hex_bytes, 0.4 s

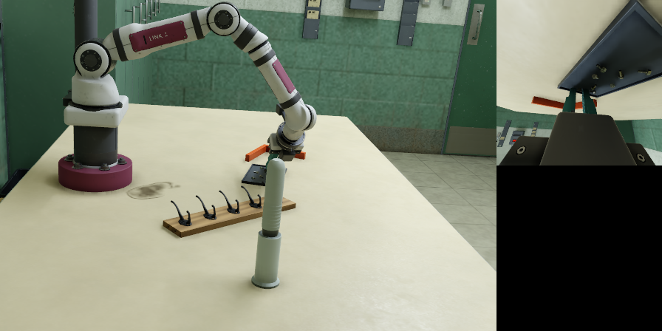R 103 474 1497, -17 71 68, -97 0 -24, 11. Camera 1252, 2 31 95, 100 -8 0

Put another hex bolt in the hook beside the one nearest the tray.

803801803800800800FFC
